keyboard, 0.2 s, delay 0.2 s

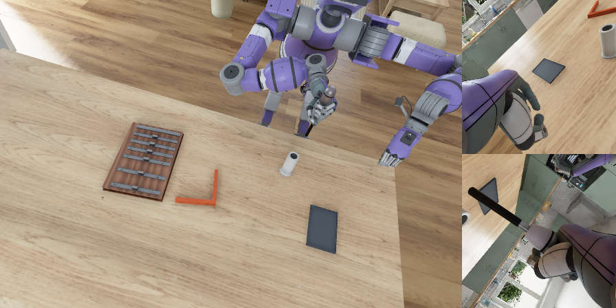R 328 641 618, -64 5 -76, 77 4 -64, 0, tips 35 64 102, 20 38 68, 6 37 67, -9 34 61. L 612 759 568, 0 100 0, 57 0 82, 1, tips 17 -35 106, 19 -59 108, 6 -44 74, -10 -40 66. Base. Camera 902, 11 81 58, 99 -13 0

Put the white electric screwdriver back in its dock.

R> a12 f1 s18 L> x1
